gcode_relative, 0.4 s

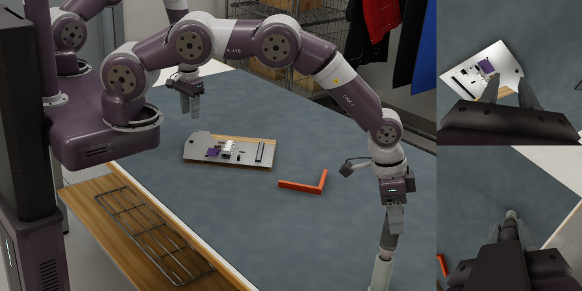R 451 -620 196, 16 -20 -97, -74 -67 1, 36. L 473 204 152, 6 1 -100, -10 100 1, 40. Base. Camera -424 -1140 845, 54 71 -45, 80 -59 2

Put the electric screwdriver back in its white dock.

T1 G91 G1 X0.2 Y0.5 Z-6.5 A0.0 B0.0 C0.0 S26.1
